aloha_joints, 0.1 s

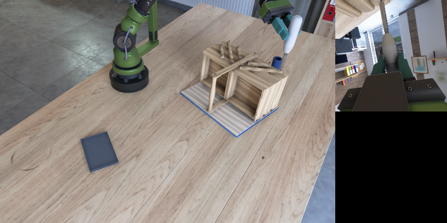R joints -36 30 2 76 -91 76 -104, 552 196 1076, 77 -46 -43, 51 86 1, 33. Camera 708 -728 1533, -41 59 -69, 82 57 1
[-0.637, 0.523, 0.033, 1.331, -1.593, 1.327, -1.824, 0.35]

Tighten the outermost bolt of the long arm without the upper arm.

[-0.637, 0.527, 0.030, 1.336, -1.597, 1.324, -1.816, 0.00]
